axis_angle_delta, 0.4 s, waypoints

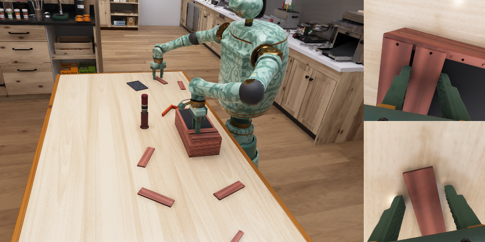R 385 -657 776, 0 -1 -100, -92 -39 1, 55. L 380 247 875, 0 11 -99, -2 -99 -11, 37. Base. Camera 786 1293 1575, -26 -82 -51, -96 26 7

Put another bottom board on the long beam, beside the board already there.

right position: 0.0 0.1 0.1; gripper: 4.7
left position: 0.0 0.0 0.0; gripper: 4.3
base: 0.0 0.0 0.0
